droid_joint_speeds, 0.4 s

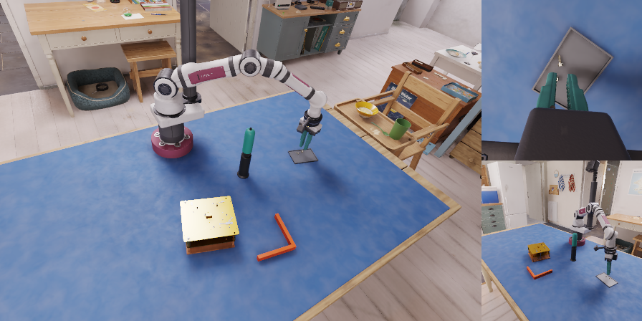R joints -57 63 55 -13 69 -68, 288 477 54, -4 11 -99, 98 21 -2, 12. Camera 864 -286 812, -57 43 -70, 51 85 11

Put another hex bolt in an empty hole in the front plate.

[-0.01, 0.11, -0.07, 0.05, -0.03, -0.61, 0.85]
